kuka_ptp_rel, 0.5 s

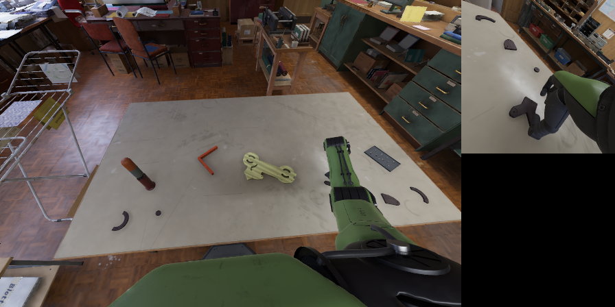R joints 30 33 48 -109 131, 395 -534 783, -2 -2 -100, -91 -41 3, 29, tips 16 16 107, 16 77 108, 6 43 74, -10 40 66. Torso joints 724. Base. Head -5 54. Camera 123 -7 1470, 59 -5 -81, -9 -100 0

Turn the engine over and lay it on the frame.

PTP_REL {A1 3.17, A2 -0.38, A3 -8.93, A4 7.37, A5 -0.60}
GRIP(29.5)
